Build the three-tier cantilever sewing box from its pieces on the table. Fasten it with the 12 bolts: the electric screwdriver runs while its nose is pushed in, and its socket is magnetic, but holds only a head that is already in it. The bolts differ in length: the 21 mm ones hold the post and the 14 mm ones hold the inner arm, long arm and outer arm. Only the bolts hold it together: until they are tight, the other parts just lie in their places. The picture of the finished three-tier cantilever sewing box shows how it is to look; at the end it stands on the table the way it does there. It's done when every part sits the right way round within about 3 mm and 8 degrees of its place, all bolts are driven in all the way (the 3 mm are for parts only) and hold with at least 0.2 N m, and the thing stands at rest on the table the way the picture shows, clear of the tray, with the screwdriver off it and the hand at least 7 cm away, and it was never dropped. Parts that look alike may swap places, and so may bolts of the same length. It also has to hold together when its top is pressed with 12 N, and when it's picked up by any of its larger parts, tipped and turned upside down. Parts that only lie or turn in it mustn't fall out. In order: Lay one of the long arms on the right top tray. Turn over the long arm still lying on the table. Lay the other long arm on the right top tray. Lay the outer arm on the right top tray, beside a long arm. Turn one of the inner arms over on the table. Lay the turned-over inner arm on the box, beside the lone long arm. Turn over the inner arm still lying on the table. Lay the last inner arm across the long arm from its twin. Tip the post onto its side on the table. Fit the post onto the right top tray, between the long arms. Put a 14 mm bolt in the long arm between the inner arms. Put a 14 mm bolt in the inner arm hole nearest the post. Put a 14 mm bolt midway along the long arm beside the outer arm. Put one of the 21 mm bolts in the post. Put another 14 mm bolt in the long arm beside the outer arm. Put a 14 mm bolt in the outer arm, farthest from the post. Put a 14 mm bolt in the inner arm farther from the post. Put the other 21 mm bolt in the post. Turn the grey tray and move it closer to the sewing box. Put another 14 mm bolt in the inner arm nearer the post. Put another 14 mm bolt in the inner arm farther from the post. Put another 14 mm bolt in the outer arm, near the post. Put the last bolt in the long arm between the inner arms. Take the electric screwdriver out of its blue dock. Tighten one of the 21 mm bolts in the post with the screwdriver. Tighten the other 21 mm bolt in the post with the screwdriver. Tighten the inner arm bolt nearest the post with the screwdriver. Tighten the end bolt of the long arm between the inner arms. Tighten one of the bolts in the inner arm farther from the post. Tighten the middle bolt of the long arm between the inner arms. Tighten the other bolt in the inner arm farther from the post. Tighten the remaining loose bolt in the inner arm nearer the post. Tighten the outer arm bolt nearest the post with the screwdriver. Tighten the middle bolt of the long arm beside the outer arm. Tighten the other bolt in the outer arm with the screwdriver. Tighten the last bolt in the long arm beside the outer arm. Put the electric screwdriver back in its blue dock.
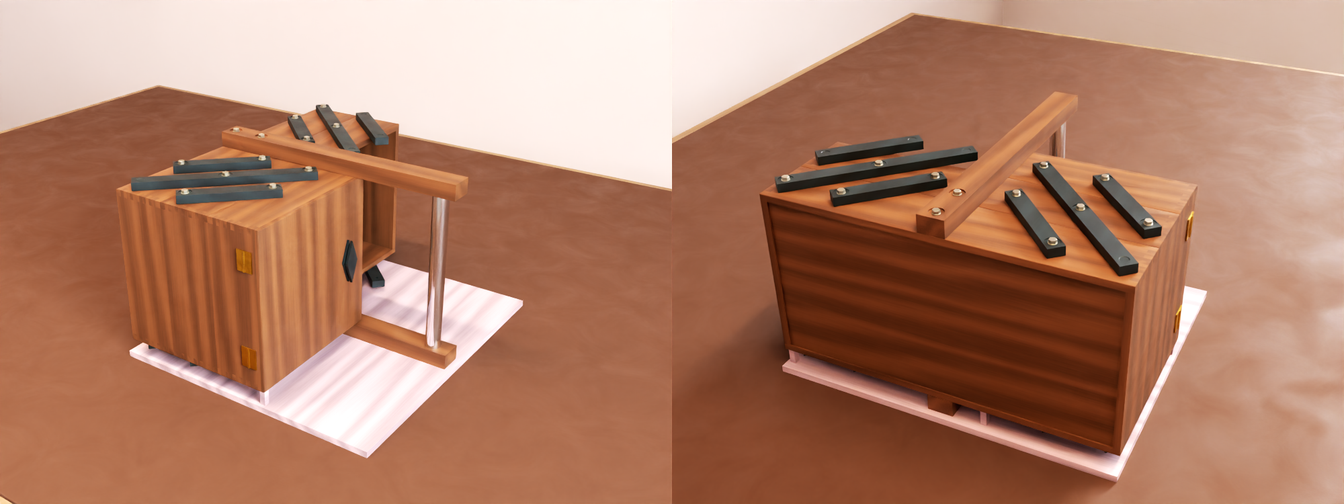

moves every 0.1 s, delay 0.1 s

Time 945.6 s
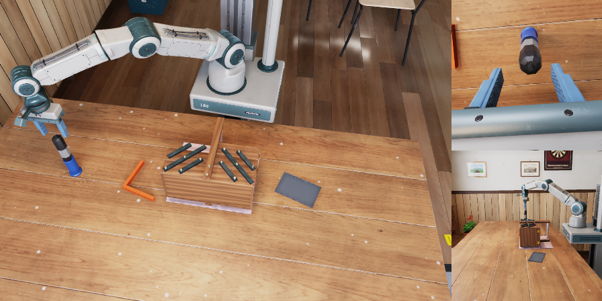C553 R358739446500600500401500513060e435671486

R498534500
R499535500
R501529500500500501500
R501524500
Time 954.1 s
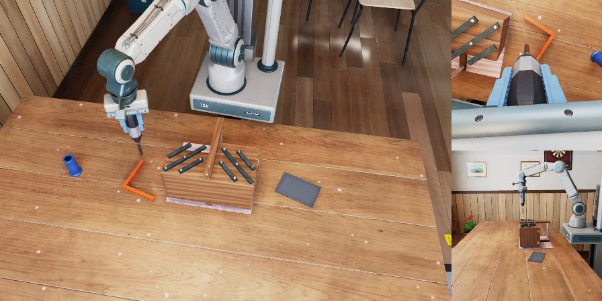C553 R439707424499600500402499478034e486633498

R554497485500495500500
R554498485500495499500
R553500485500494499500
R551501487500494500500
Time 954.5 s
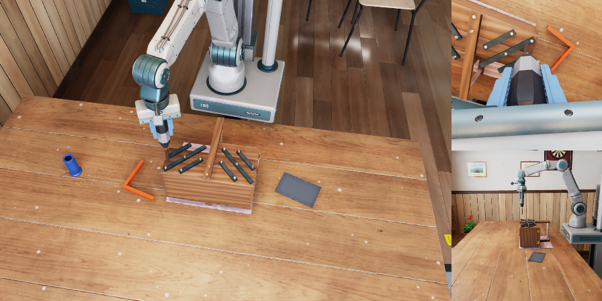C553 R458706419499600500404499472034e491632500

R547503488500495500500
R542503489500497500500
R534504491
R526505493
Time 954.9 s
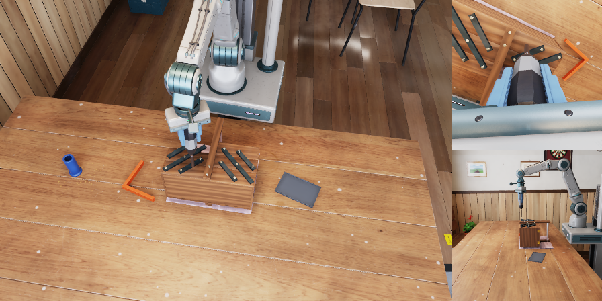C553 R477707415499600500406499465034e496632499

R517506496
R510505497
R504502499
R501500500
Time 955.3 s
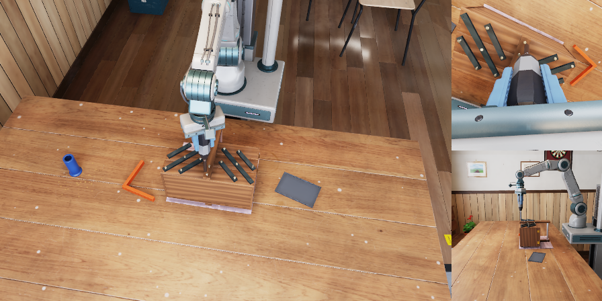C553 R486710412499600500406499465034e498632497

R499499501500499500500
hold
hold
hold
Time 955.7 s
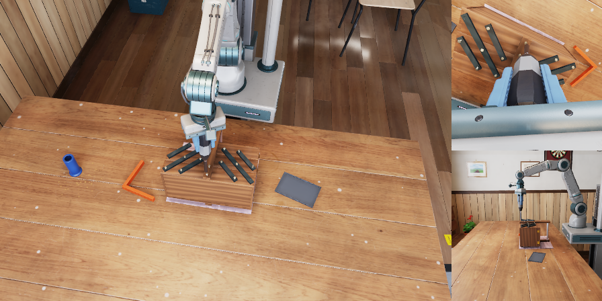C553 R485710412499600500407499465034e498632497

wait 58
R501500500
R502502499
R503504499
R502504499
R501502500
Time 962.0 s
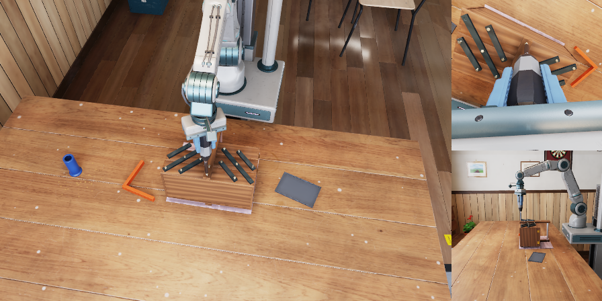C553 R486712412499600500406499465034e498632497

R500501500
R500501500
hold
R500500501
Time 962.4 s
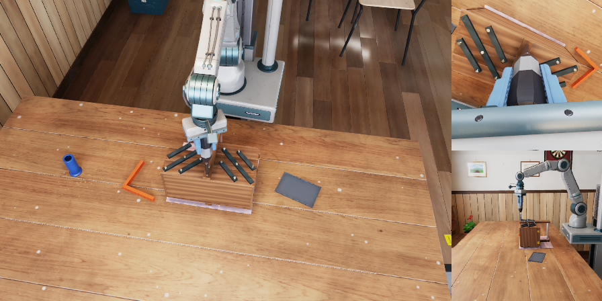C553 R486713412499600500407499465034e498633497

R500500501
hold
R500500500
R500500500
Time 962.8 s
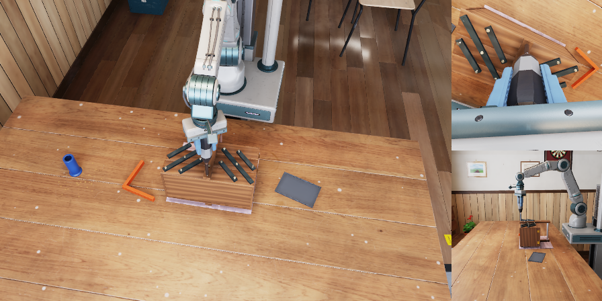C553 R486713412499600500407499465034e498633497

R500501500
R500502500
hold
R500503500
R500503500
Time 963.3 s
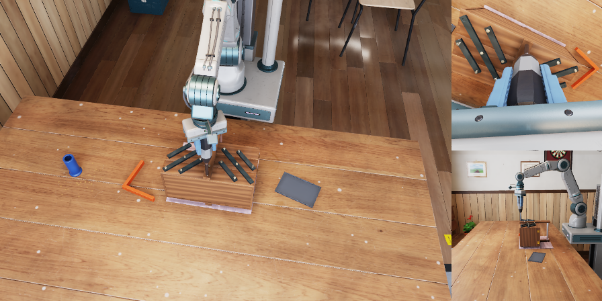C553 R486714412499600500407499465034e498633496

R500504500
hold
hold
hold
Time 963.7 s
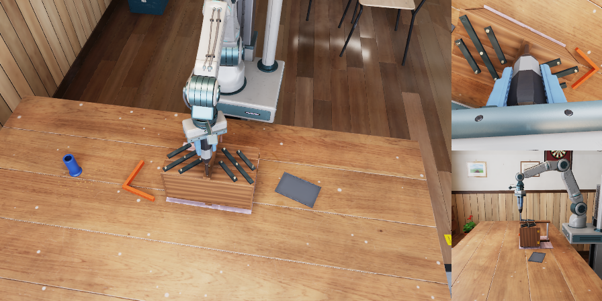C553 R486714412499600500407499465034e498633496

hold
hold
hold
R500503500
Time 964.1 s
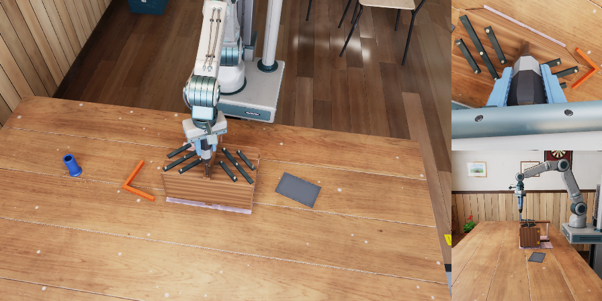C553 R486714412499600500407499465034e498633496

hold
hold
hold
R500503500
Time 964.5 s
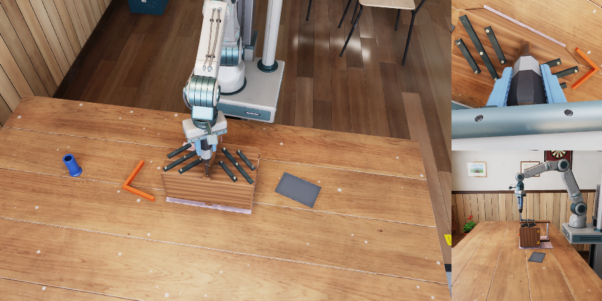C553 R486714412499600500407499464034e498633496

hold
hold
hold
R500503500
